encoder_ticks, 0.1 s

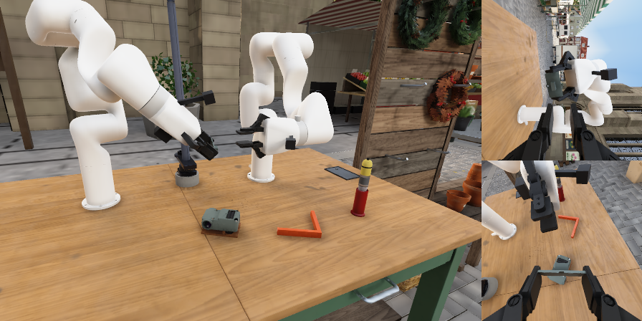R joints 23 -14 -1 133 55 55 -85, 429 -42 290, 0 73 -68, 97 -17 -18, 58. L joints -24 -5 25 144 92 91 -49, 421 73 299, 0 -100 0, 0 0 100, 25. Camera 1054 -230 480, -86 39 -33, 41 91 3
2312,1885,2031,3563,2675,2677,1085,58,1777,1987,2334,3685,3100,3083,1491,25

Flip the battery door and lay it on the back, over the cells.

2336,1874,2028,3563,2719,2674,941,50,1777,1986,2334,3685,3100,3082,1492,23
